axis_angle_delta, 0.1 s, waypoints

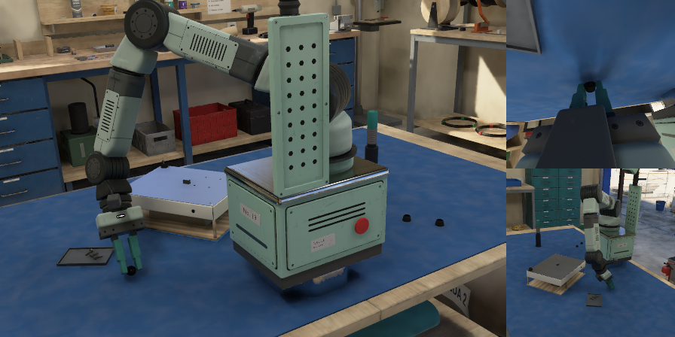R 195 317 25, -54 4 -84, -8 -100 0, 20. Camera -847 588 608, 82 -46 -34, -50 -86 -5

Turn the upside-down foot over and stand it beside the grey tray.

position: 0.3 -0.1 -0.1; rotation: 0.08 1.00 -0.03 12.8; gripper: 1.5
